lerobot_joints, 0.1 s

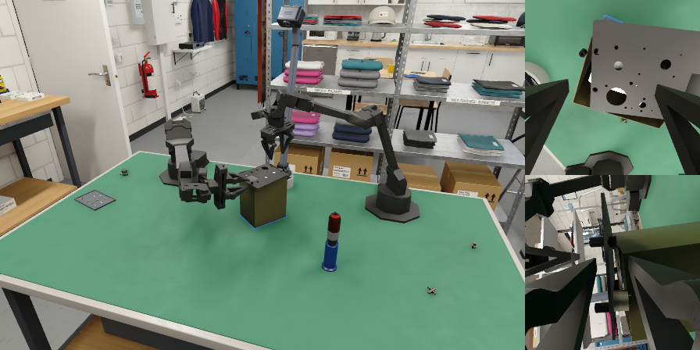R joints 32 47 58 82 102 -13, 381 -36 957, -71 70 -8, 2 -10 -99, 24. L joints 64 25 48 5 104 -47, 257 36 1024, -4 -8 -100, 92 -38 -1, 66. Camera 1341 318 1507, -85 -26 -45, -29 96 0
{"right_j1.pos": 32.1, "right_j2.pos": 46.8, "right_j3.pos": 57.7, "right_j4.pos": 81.8, "right_j5.pos": 101.8, "right_j6.pos": -12.8, "right_grip.pos": 36, "left_j1.pos": 63.7, "left_j2.pos": 24.7, "left_j3.pos": 47.6, "left_j4.pos": 4.6, "left_j5.pos": 104.5, "left_j6.pos": -47.4, "left_grip.pos": 99}

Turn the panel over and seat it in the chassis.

{"right_j1.pos": 32.1, "right_j2.pos": 46.8, "right_j3.pos": 57.3, "right_j4.pos": 82.0, "right_j5.pos": 102.1, "right_j6.pos": -12.5, "right_grip.pos": 36, "left_j1.pos": 63.7, "left_j2.pos": 24.7, "left_j3.pos": 47.6, "left_j4.pos": 4.6, "left_j5.pos": 104.5, "left_j6.pos": -47.4, "left_grip.pos": 99}
